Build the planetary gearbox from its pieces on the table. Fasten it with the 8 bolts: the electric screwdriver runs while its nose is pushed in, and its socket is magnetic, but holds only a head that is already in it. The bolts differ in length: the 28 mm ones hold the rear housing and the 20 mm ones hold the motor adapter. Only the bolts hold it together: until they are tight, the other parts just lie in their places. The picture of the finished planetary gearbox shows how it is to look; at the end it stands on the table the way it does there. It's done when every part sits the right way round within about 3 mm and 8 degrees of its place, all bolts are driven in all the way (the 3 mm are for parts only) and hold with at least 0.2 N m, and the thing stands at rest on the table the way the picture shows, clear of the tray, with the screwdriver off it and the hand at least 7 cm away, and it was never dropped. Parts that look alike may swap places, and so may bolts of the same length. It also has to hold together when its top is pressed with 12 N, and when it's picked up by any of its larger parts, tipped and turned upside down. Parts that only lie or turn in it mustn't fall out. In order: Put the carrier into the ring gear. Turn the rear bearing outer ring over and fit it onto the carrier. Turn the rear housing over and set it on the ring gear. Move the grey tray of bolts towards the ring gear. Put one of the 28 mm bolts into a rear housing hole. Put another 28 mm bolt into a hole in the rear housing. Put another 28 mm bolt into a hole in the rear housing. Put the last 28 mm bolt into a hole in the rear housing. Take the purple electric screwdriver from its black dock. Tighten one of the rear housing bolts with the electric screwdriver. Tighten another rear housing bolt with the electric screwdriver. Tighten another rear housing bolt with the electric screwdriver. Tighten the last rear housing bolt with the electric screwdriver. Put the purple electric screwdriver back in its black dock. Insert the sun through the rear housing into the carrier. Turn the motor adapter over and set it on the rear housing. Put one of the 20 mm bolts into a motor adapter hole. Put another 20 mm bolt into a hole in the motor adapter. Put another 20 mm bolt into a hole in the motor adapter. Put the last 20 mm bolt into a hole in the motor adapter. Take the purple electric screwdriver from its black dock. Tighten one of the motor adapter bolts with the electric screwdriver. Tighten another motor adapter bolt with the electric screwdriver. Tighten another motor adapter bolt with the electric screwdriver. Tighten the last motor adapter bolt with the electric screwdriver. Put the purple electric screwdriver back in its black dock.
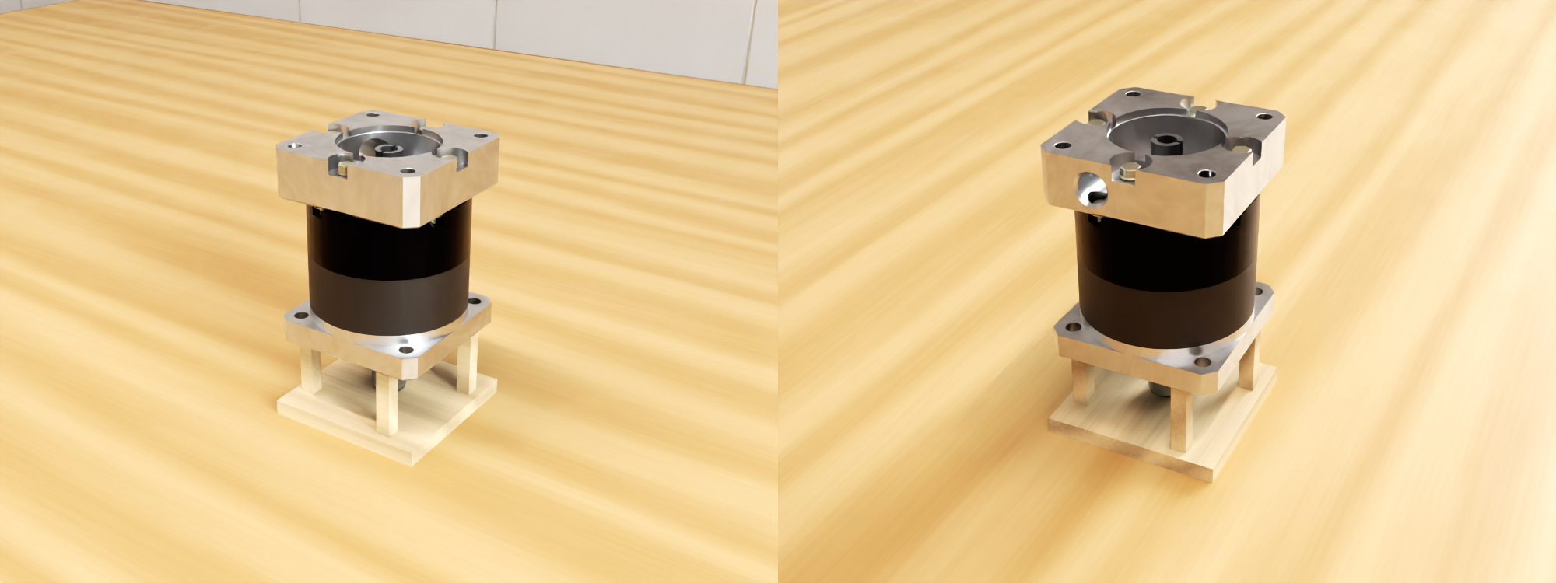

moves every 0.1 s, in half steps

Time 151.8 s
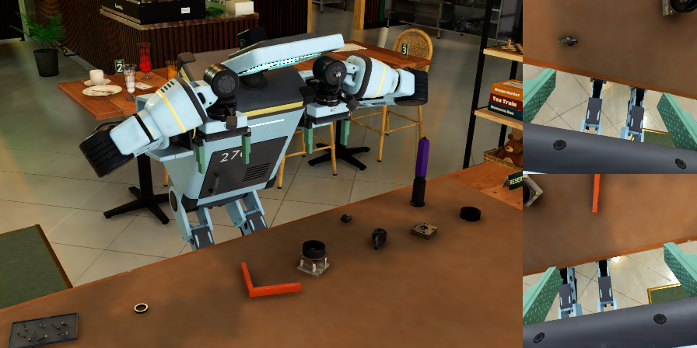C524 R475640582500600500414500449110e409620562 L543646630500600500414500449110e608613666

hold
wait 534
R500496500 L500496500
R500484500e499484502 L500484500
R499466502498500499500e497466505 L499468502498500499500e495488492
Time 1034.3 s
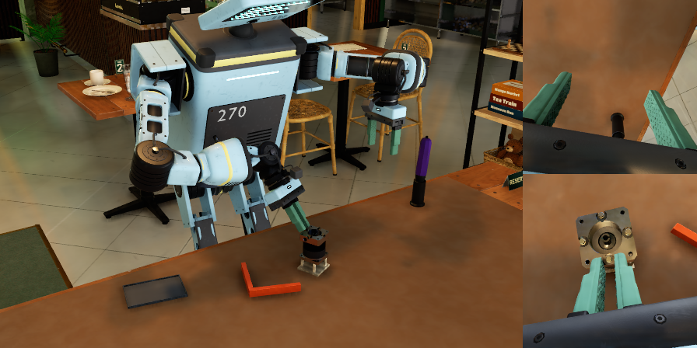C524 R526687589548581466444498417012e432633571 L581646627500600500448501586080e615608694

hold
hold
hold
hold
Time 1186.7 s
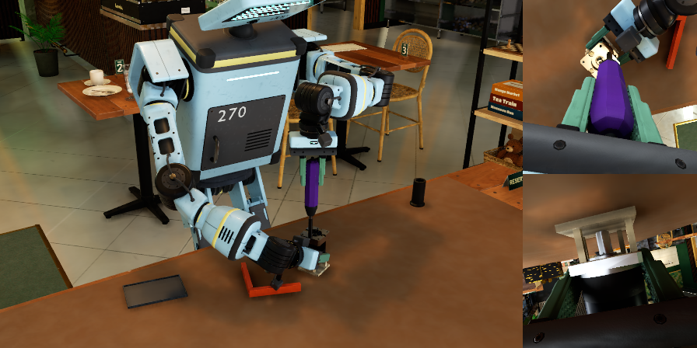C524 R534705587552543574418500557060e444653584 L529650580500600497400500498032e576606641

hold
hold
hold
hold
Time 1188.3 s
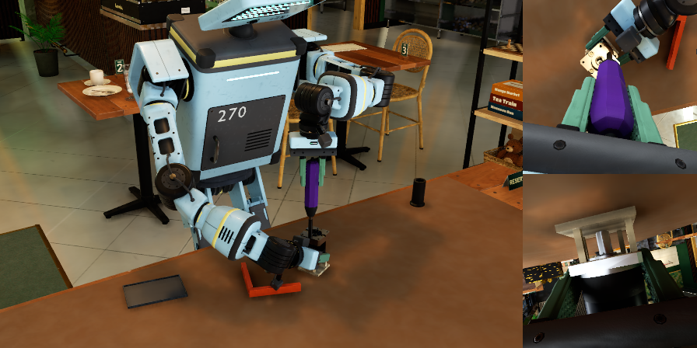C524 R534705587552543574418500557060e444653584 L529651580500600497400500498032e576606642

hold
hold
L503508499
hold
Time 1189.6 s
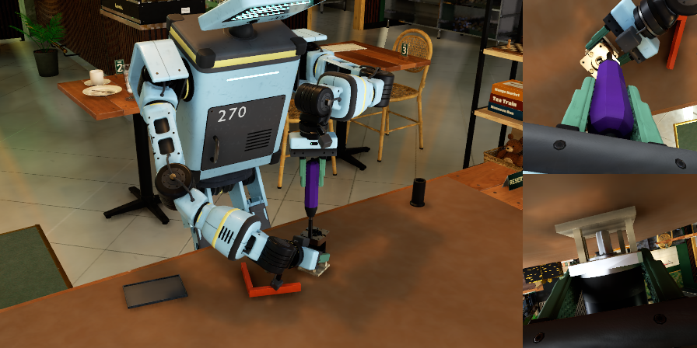C524 R534705587552543574418500557060e444653584 L529651580500600497400500498032e576606641

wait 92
L498506499
L498504499
L501498498
L503490499
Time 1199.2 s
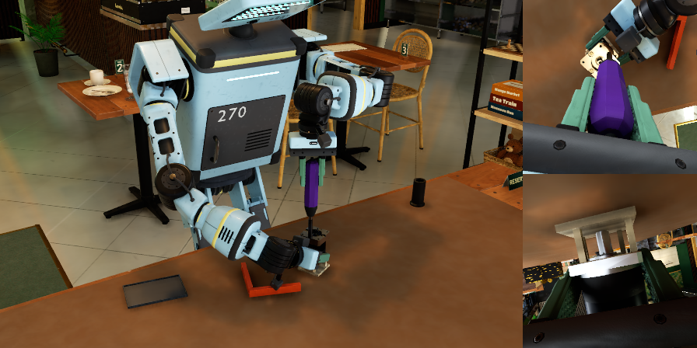C524 R534705587552543574418500557060e444653584 L529650580500600497400500498032e576606641

L503478502
L509464508500502500500
L521462522500506500500
L537474539500508500500e545486530
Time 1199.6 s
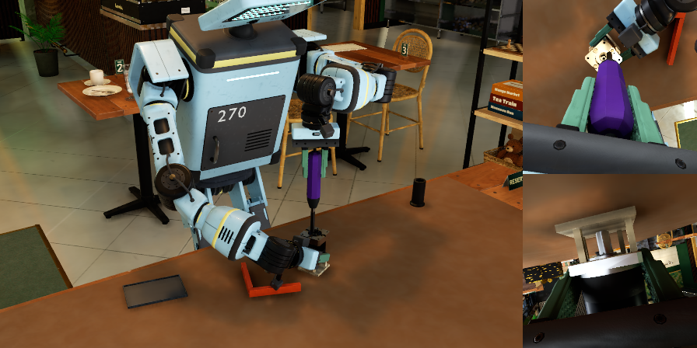C524 R534705587552543574418500557060e444653584 L531645582500600497400500500032e578603643

L553488556500512500500
L564496567502516501500
L570502573502518501500
L573504573500518500500e570506573
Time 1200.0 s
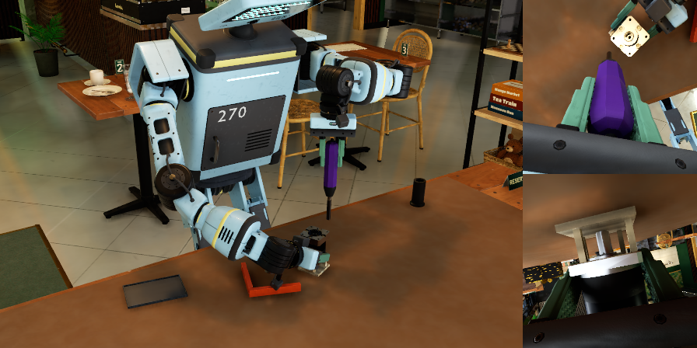C524 R534705587552543574418500557060e444654584 L544644595499600497401500511032e593604655

L575506574500516500500
R501502498500500500524 L573506575503516499500
L573504575503518499500
L572502574502518501500
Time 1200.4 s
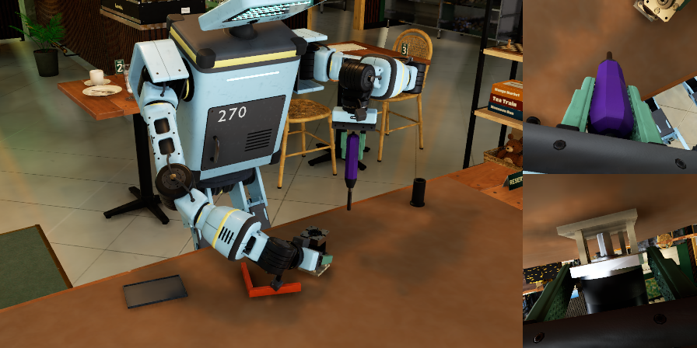C524 R534705587552543574418500557083e444653584 L560645611499600497403500524032e606606673

L575502574500518500500e545502595
L576504575501518498500
R498498499 L575504576501516498500
R496496495 L575504576500516500500
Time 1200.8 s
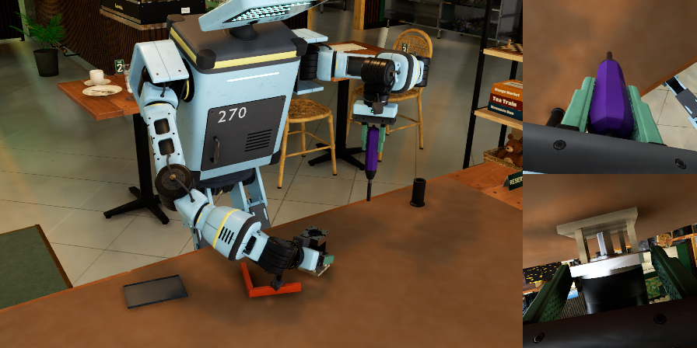C524 R534705587552543574418500557084e444654584 L576646628499600497407500536032e615607694

R489492487 L576506575502518501500
R482486475 L576504575502518501500e507494603
R474480463 L575504574500516500500
R465476458 L573508573500516500500
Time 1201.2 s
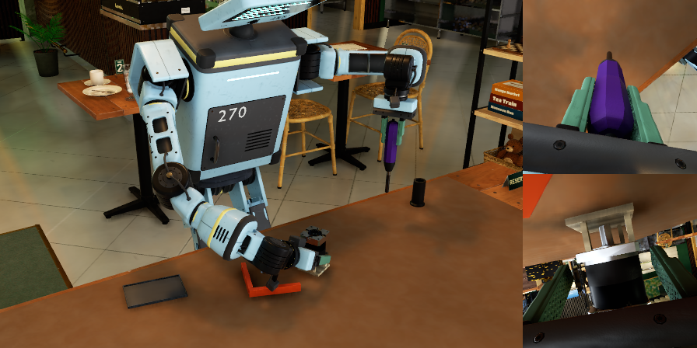C524 R530702582552543574418500557084e442651582 L593647644498600498412500548032e617607717

R454466456 L571512572501518498500
R448452459 L573508573501518498500
R442440465 L569506575500518500500
R441432471 L566506576500516500500
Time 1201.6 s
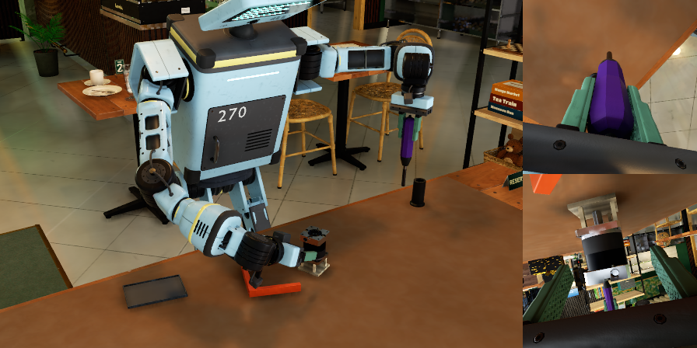C524 R519692573552544574418500557084e432647578 L608650660498600498420500559032e614605737

R439424477e432464477 L565508570500516500500
R440422482 L561510561500516500500
R443430486 L550512549501512498500
R450442490 L536512536501508498500
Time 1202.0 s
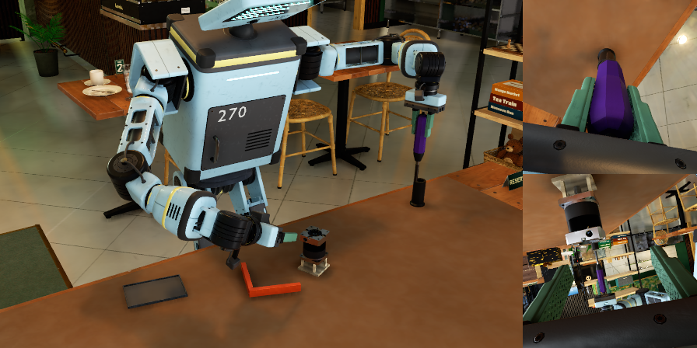C524 R507676569552544573418500558084e417640574 L621653673498600498427500568032e609603750

R462460493 L521512520
R477476495 L509510508500502500500
R490490496 L503506502
hold
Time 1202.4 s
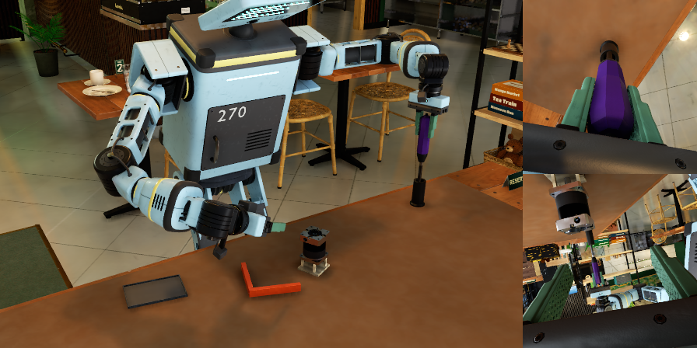C524 R501670568552544574418500557084e412638574 L624654676498600498428500569032e608603752

R500500500
hold
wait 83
L501504503
L501506505
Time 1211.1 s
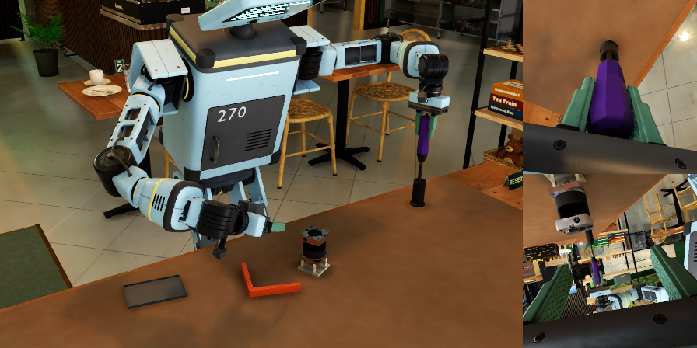C524 R501670567552543574418500557084e412638574 L624655676498600498428500569032e608603752

L505510508
L505514508503500499500
L503518507
L501518503501500498500
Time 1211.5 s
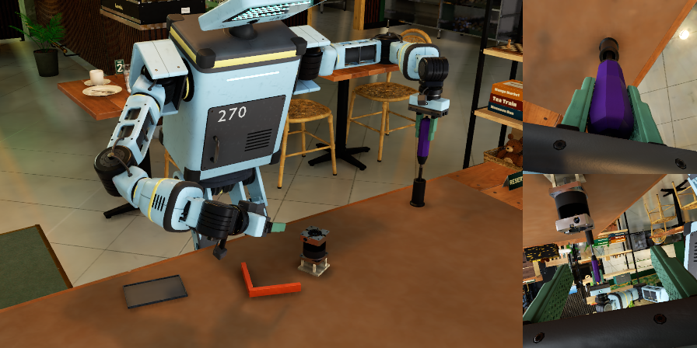C524 R501670568552543574418500557084e412638574 L625658678498600499428499570032e607603753

L499518502
L499524502
L500530500
L500536500
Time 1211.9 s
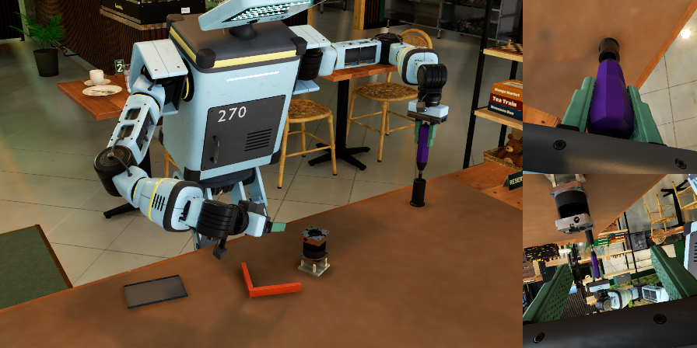C524 R501670568552543574418500557084e412638574 L625663678499600499428500570032e607603753

L498540499
L497540501
L499534502
L499526502
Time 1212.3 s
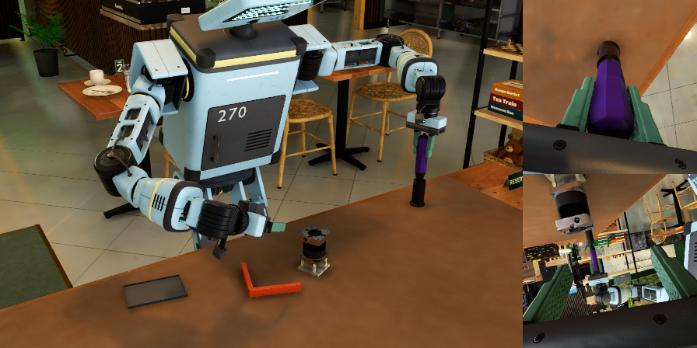C524 R501670567552543574418500557084e412638574 L625672678499600499428500570032e608604752

L499518502
L500510500
L498504499
L498504499
hold
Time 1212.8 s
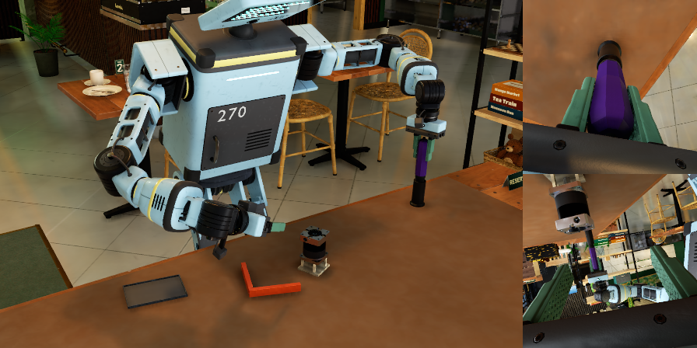C524 R501670568552543574418500557084e412638574 L625674678500600499428500569032e608604752

L498506499499500502527
hold
hold
hold
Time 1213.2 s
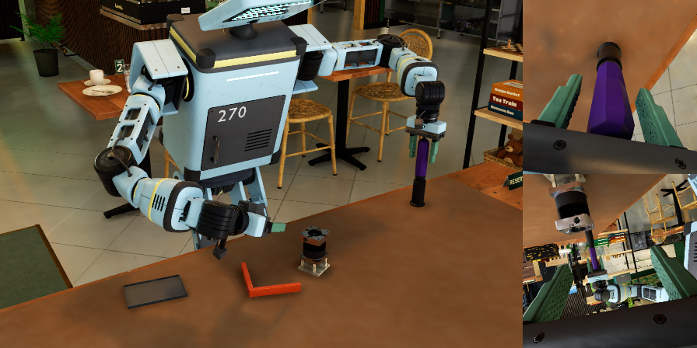C524 R501670568552543574418500557084e412638574 L625675678499600499428500570059e608605752

L499500502
hold
hold
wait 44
L501492498
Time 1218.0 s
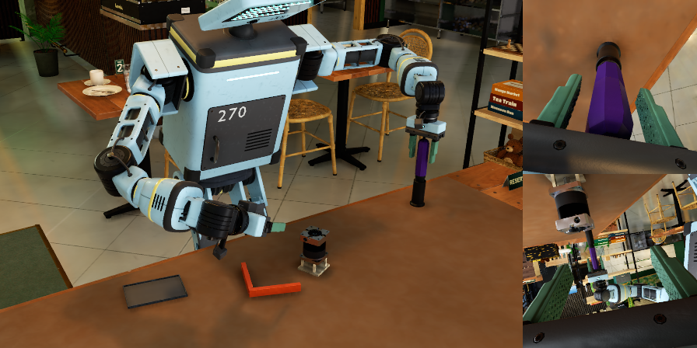C524 R501670568552543574418500557084e412638574 L625675678499600499428500569059e608604752

L501482498
L500470500
L498458499
L498446499
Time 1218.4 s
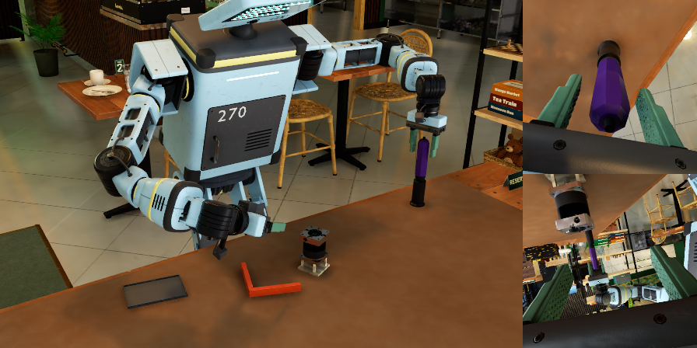C524 R501670568552543574418500557084e412638574 L625669678499600499428500570059e607604753

L498438499
L503442499
L503452499
L502464501
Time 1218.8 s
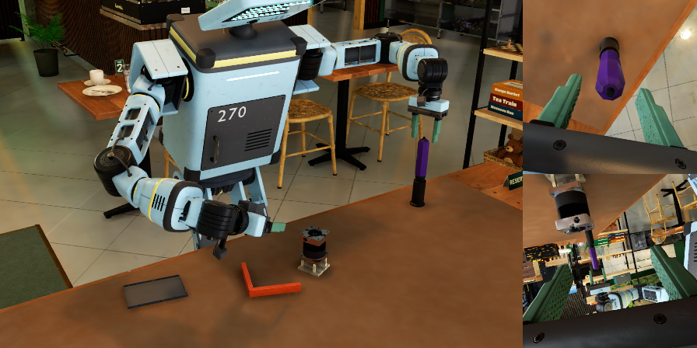C524 R501670568552543574418500557084e412638574 L625657678499600499428500569059e607602753

L502476501
L502488501
hold
hold
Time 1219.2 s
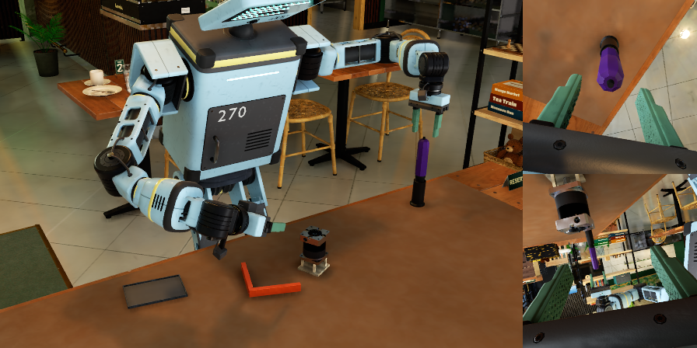C524 R501670568552543574418500557084e412638574 L625654678499600499428500569059e607602753

hold
hold
hold
hold
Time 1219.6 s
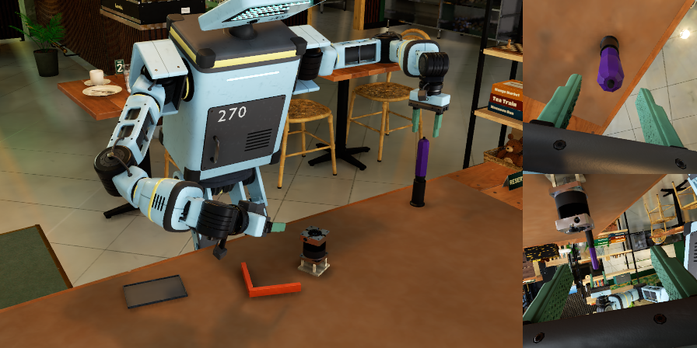C524 R501670568552543574418500557084e412638574 L625654678499600499428500569059e607602753

hold
hold
hold
hold
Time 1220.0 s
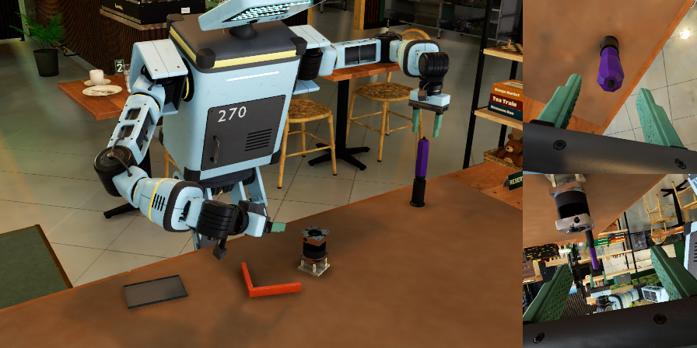C524 R501670568552543574418500557084e412638574 L625654678499600499428500569059e607602753

done
